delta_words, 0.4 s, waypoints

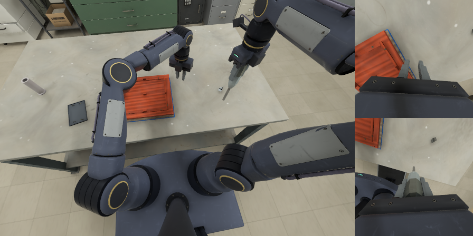R 225 380 377, -1 100 0, 86 1 51, 34. L 19 561 542, 0 100 -1, 92 0 -38, 24. Base. Camera 687, 0 89 45, 100 0 0

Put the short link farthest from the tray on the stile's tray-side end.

R right 2 up 1 tipaway 0 close 33 L right 2 tipaway 0 close 1 B499395448
